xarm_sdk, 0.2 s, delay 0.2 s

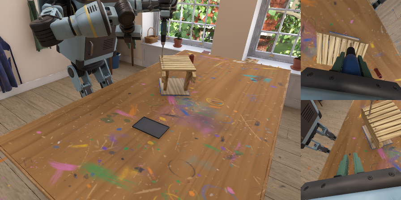R 446 -130 317, -31 54 -78, 87 50 0, 15. L 440 171 339, 0 0 -100, -60 80 0, 36. Base. Camera 1076 -859 563, -50 71 -50, 81 58 2
right.set_servo_cartesian([445.5, -130.2, 316.6, 179.8, -38.4, 120.1])
right.set_gripper_position(117)
left.set_servo_cartesian([440.3, 170.5, 339.4, 179.9, 0.0, -143.4])
left.set_gripper_position(280)
base.move(0.0, 0.0, 0.0)

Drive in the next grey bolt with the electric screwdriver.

right.set_servo_cartesian([446.0, -130.3, 316.7, 179.8, -38.4, 120.1])
left.set_servo_cartesian([440.3, 169.1, 336.5, 180.4, -0.2, -143.5])
left.set_gripper_position(1)
base.move(0.1, -0.1, 0.0)
